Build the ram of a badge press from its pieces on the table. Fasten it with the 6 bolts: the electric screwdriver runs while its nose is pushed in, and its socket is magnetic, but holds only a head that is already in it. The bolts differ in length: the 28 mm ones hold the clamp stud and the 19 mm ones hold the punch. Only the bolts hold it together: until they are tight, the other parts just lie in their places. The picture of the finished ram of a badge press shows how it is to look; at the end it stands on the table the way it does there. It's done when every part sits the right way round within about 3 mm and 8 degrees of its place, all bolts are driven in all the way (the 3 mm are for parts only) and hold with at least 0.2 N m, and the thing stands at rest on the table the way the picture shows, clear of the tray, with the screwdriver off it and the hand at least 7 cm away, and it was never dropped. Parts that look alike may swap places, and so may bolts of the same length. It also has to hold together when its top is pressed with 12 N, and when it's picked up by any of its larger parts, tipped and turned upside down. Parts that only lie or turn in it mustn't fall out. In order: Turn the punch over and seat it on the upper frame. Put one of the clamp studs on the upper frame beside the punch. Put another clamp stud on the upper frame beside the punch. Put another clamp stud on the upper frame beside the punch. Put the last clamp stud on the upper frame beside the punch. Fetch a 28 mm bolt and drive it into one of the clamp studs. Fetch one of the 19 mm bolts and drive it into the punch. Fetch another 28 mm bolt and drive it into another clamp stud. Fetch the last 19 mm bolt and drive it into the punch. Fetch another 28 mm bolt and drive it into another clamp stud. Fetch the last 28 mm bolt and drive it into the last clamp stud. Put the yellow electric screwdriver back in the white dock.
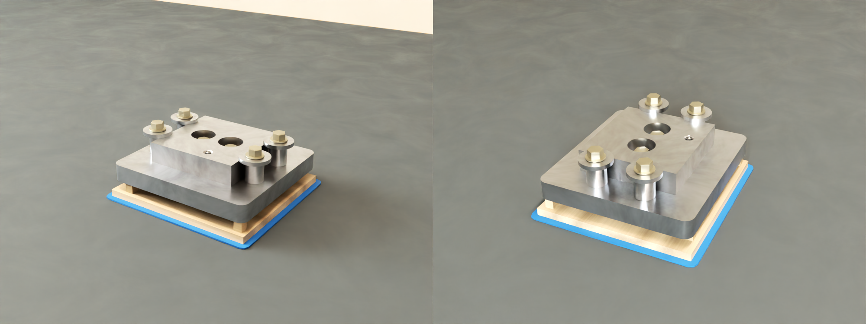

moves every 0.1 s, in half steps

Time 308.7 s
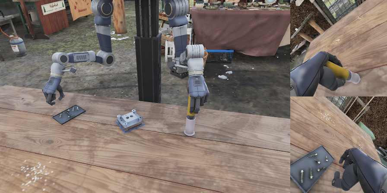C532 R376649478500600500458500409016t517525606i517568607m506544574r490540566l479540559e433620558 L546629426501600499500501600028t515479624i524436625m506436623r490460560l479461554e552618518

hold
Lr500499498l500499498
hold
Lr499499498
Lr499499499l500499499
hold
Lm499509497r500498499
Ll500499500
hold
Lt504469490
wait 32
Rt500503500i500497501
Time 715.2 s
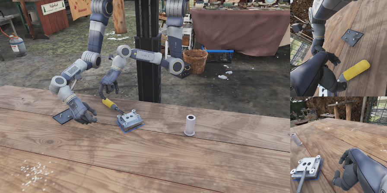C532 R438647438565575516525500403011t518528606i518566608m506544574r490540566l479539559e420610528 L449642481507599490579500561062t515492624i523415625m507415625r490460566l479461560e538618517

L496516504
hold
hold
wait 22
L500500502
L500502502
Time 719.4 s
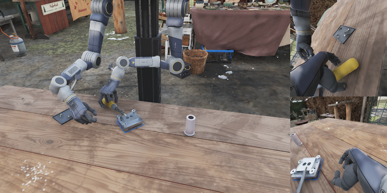C532 R438647438565575516525500403011t518528606i518566608m506544574r490540566l479539559e420609528 L446658484507599490580501560062t515492624i523415625m507415625r490460566l479461560e539619521

Lt500494500i500505500m500505500
Lt500494500i500505500
Lt500495500i500505500m500505500
Lt500496500i500505500m500505500
Lt500494500i500503500m500503500
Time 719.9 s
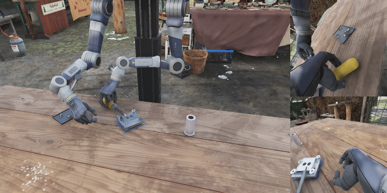C532 R438647438565575516525500403011t518528606i518566608m506544574r490540566l479539559e420609528 L446658484507599490580501560046t515484624i523423625m507422625r490460566l479461560e539619521

Lt501483497i500508499m500508498r500499498l500500498
Lt502475494i499512498m499511497r500500497l500500497
Lt501482496r500500497l501500497
L500498502t502480494i499512497m499511497r500500497l501500497
Lt503472490i499516496m500514496r500500497
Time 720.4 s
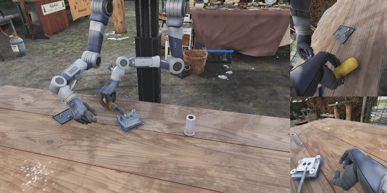C532 R438647438565575516525500403011t518528606i518566608m506544574r490540566l479539559e420610528 L446658484507599490580500560030t515474623i523428624m506428624r490460562l480461556e539619521

Lr500500497l500500498
Lt504469488i498517496m500516495r500500497l500500498
Lt503468488i498518496l500500498
Lr500499497l500499498
hold
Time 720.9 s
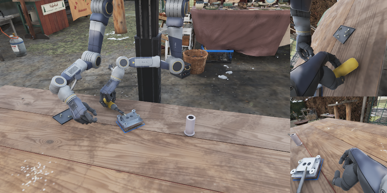C532 R438647438565575516525500403011t518528606i518566608m506544574r490540566l479539559e420609528 L446657484507599490580501560029t515474623i523429625m506429624r490460558l479461553e539619521

Ll500499499
Lr499499499l500499499
hold
Lr500499499l500499499
Lt504468487r500499499
hold
Lr500499499l500499500
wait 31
Lm499515495
hold
hold
hold
Lm500516495
hold
hold
hold
hold
hold
hold
hold
hold
hold
hold
hold
R498496502
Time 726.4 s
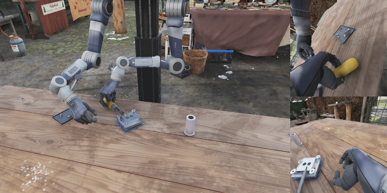C532 R438647438565575516525500403011t518528606i518566608m506544574r490540566l479539559e420610528 L446657484507599490580501560029t515473623i523429625m507429625r490457556l478458551e539619521

R493488505 L500496502
R485480506 L500490502
R477474509 L500480502
R477472507 L502470500
R482478504 L502460500500502500500m499516494
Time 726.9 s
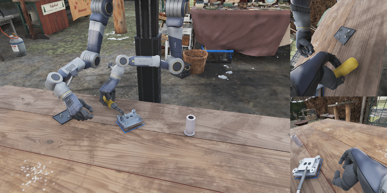C532 R434642440565575516525500403011t518528606i518566608m506544574r490540566l479539559e418609529 L446654485507599490580500560029t516473623i523429625m507429625r490457556l478458551e539619521

R490486503 L504458500502508500500
L504464500504520502500
L508476501504530502500
L510488503506542499500
R502500502500498502500t500501500i500499500 L510498503508550499500
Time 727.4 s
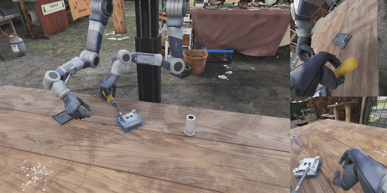C532 R432641440565575516525500403011t518528606i518566608m506544574r490540566l479539559e417609528 L446647485505600492589499545029t516473623i523429625m506429625r490457556l478458551e540619520

R502502504498494504500t500504499i500497499m500500498r500500499l500500499 L510500501510552501500e507494475
R501504508495488507500t500505498i500495498m500500497r500500497l501500497 L510500501510554501500t503468488
R497506512491480511500t501506498i501494498m500500497 L512502499510554501500
R496508515490474515500t500503499i500497499m500500497r500500497l501501497 L510504501510554501500
R494512517488470518500t500503499i500497499m500500497r500500497l500500498 L510504503510554499500
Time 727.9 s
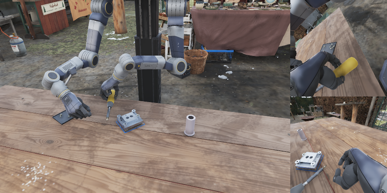C532 R431643442555581521539497408002t518534604i518560606m506543571r490540563l479539556e416607527 L449649485503600501600497491029t516473624i523429625m506429625r490457556l478458551e540617511

R494516517486468518500t500503500i500497500m500500497l500500498 L510504503510554501500t502468487
R492520517486466520500t500497502i500502502m500500503r500500502l500500502 L510504503508554501500
R490520517486466520500m500500506l500500503 L508508501508548501500
R490522519486468520500 L506514503508538501500
R494524521488468518500m500500502r500500502l500500502 L504518504504526502500t504468487
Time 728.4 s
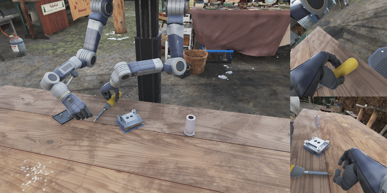C532 R428649446533592523566496425005t518533606i518561608m506543574r490540564l479539558e414606525 L451652485505600507585500448029t514473624i523429625m506429625r490457556l478458551e537612499

R496526521488468518500r500500502l500500502 L504520502502514500500m499517493
R498526516490474517500r500500502 L504520500
R499524512491480513500 L502518500
R499520506495486507500 L502512502
R500514504498494504500 L502506500
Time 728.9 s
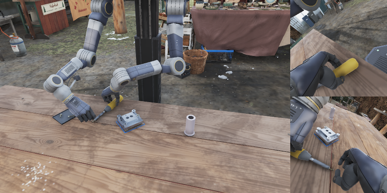C532 R426656450516597521581499441005t518532606i518562608m506543574r490540566l479539559e413606526 L452657485506600508582500443029t515473624i523429625m506429625r490457556l478458551e536611498

R502508502
hold
hold
hold
hold
hold
hold
hold
hold
hold
hold
hold
hold
hold
hold
hold
hold
hold
hold
hold
hold
hold
hold
hold
hold
hold
Lt504468487
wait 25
R501502506
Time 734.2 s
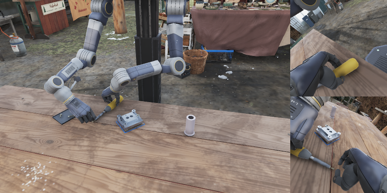C532 R426657450515597521581500442005t518532606i518562608m506543574r490540566l479539559e414606525 L452658485505600508582500443029t515474624i523429625m506429625r490457556l478458551e536611498

R501506512
R506514515
R508520515
R508522513
R505520507
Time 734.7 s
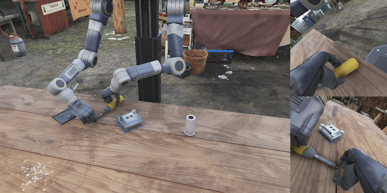C532 R427662453515597521581500442005t518532606i518562608m506543574r490540566l479539559e415608528 L452658485506600508582500443029t515474624i523429625m506429625r490457556l478458551e536611498

R502516504
R502508502
R502502500
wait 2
Rt500502500i500499500
Rt500503499i500497499r500500499
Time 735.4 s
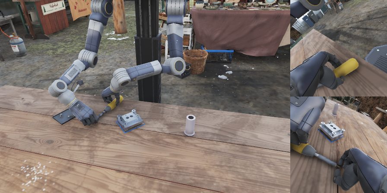C532 R427664453515597521581500442004t518533606i518561608m506543574r490540566l479539559e415608528 L452658485506600508582500443029t515474624i523429625m506429625r490457556l478458551e536611498

Rt500506498i500495498m500500497r500500497l500500498
Rt500508496i501492496
Rm500500497r500500497l501500497
Rt501505498i501495498m500500497r500500497
Rt500500501i500500501m500500497r500500497l501500498
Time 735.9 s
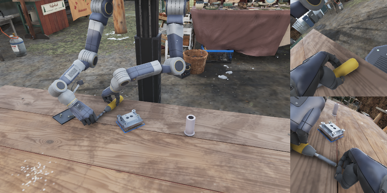C532 R427664453515597521581500442000t518541603i519554604m507543570r490540562l480540556e415608528 L452658485506600508582500443029t515474624i523429625m506429625r490457556l478458551e536611498

Rt500502500i500498500m500500497r500500497l500500498
Rt500501501i500499501m500500497r500500497l500500498
Rt501504499i501496499m500500497l500500498
Rt501505498i501495498m500500497r500501497l500500498
Rt501506498i501495498m500500497l500501498
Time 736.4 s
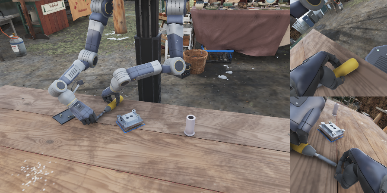C532 R427664453515597521581500442000t518541604i520552605m507543565r490541558l479540553e415608528 L452658485506600508582500443029t515474624i523429625m506429625r490457556l478458551e536611498

Ri500495498m500501498
Rr499501499l500501499
Rt501506497i501494498m500502499r499501499l500501499
Rr500502499
Ri501494497r500502499l500501499
Rt501507496i501494497
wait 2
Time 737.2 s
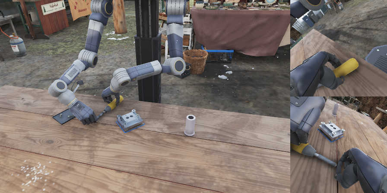C532 R427664453515597521581500442000t518541605i520552607m507545563r490543556l478542551e415608528 L452658485506600508582500443029t515474624i523429625m506429625r490457556l478458551e536611498

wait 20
Lm500517493
hold
hold
hold
hold
hold
Lt504468487
hold
hold
hold
hold
hold
hold
hold
hold
hold
hold
hold
hold
hold
hold
hold
Rt500506497i500495498m500499501r500500501l500500501
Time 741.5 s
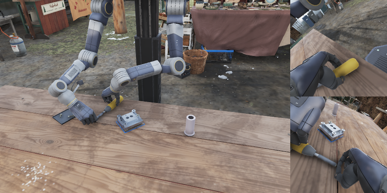C532 R427664453515597521581500442000t518541605i520552607m507545563r490543556l478542551e415608528 L452658485506600508582500443029t515474624i524429625m507429624r490457556l478458551e536611498

Rt500502499i500499500m500499505r500497503l501499504
Rt500497501i499503501m500499507r500496506l501498507
Rt500496501i499505501r500498509l500498504
Rm500498505 Lt505468487
Rt500499500i500501500m500499504l500500502
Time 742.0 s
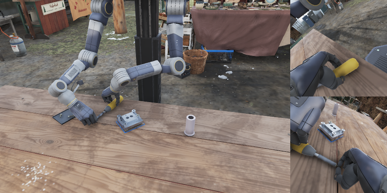C532 R427664453515597521581500442000t518538606i519556608m507543571r490540565l478540556e415608528 L452658485506600508582500443029t516474624i524429625m507429624r490457556l478458551e536611498

Rt500496500i500504500
Rm499500502
Rm499501502l500500501
hold
Rt500498500i499502500
Rt500498500l501499501
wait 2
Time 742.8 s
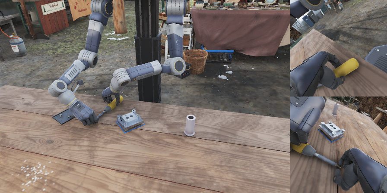C532 R427664453515597521581500442005t517533606i518561608m506544574r490540566l479539560e415608528 L452658485506600508582500443029t516474624i524429625m507429624r490457556l478458551e536611498

R502500502
R502502504
R502504504
R502504502
R502504502
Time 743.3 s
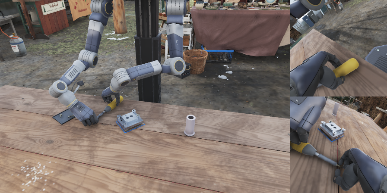C532 R427665453515597521581500442005t517533606i518561608m506544574r490540566l479539560e415608529 L452658485506600508582500443029t516474624i524429625m507429624r490457556l478458551e536611498

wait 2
Rt500502500i500499500
Rt500503499i500497499m500500499l500500499
Rt501506498i501495498m500500497r500500497l500500498
Rt501508496i502492496l500500497 Li498517495
Rm500500497r500500497l501500497
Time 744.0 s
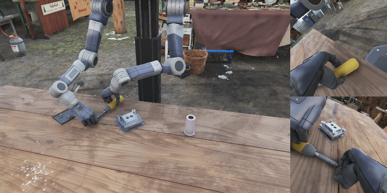C532 R427665453515597521581500442000t518538604i519558606m506544572r490540564l479539558e415608528 L452658485506600508582500443029t515474624i524430625m507429624r490457556l478458551e536611498

Ri501495498m500500497r500500497
R500498502t500503499i500496499m500500497r500500497l501501498
Rt500504499i500495499m500500497r500500497l500500498
Rt500505498m500500497r500500497l500500498
Rt500506498i501494498m500500497l500500498
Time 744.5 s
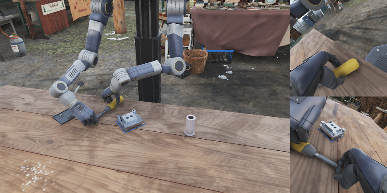C532 R427665453515597521581500442000t518540604i519555606m506544567r490540560l479539554e415608528 L452658485506600508582500443029t515474624i524430625m507429624r490457556l478458551e536611498

Ri501493497m500500497r500501497l500501498
Rt501506497m500500497
Rm500501498l500501499
Rm500501498r499501499l500501499
hold
Rr500501499l500501499
Rr500502499
hold
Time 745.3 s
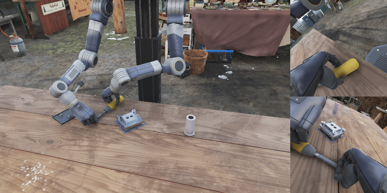C532 R427665453515597521581500442000t518540605i519555607m506545563r490543556l478542551e415608528 L452658485506600508582500443029t515474624i524430625m507429624r490457556l478458551e536611498

Lm498517493
hold
Lt506468487
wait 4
L502498504
L503498508
L505498509
L507498511500500500500
